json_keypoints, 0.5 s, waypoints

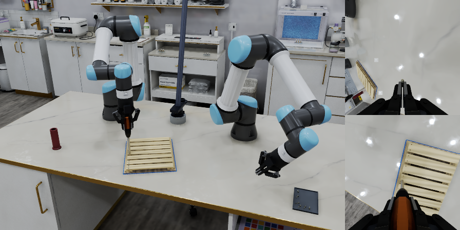R 487 -90 184, 2 2 -100, -62 78 0, 30. L 532 563 86, -22 -59 -78, 52 60 -61, 2. Camera 1807 642 905, -85 -32 -41, -34 94 -2
{"right": {"points": [485.0, -92.6, 304.2, 502.6, -110.2, 184.2, 471.4, -70.8, 184.4]}, "left": {"points": [558.8, 633.4, 179.8, 537.5, 569.5, 79.8, 526.2, 556.3, 93.1]}}

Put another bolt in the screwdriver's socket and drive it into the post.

{"right": {"points": [485.6, -93.3, 299.1, 500.2, -107.0, 179.0, 474.6, -74.6, 179.2]}, "left": {"points": [548.9, 566.4, 148.7, 510.8, 476.4, 78.5, 514.0, 464.8, 94.5]}}
